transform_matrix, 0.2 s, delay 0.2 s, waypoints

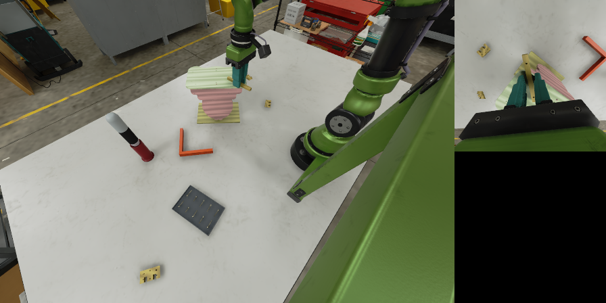R 349 70 952, 0 0 -100, -9 100 0, 20. Camera 28 452 1291, 36 -36 -86, -71 -71 0
matrix: -0.996 -0.090 0.000 0.349 -0.090 0.996 -0.001 0.070 0.000 -0.001 -1.000 0.952; gripper: 0.020

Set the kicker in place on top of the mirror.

matrix: -0.997 -0.080 0.000 0.349 -0.080 0.997 0.000 0.070 0.000 0.000 -1.000 0.953; gripper: 0.009
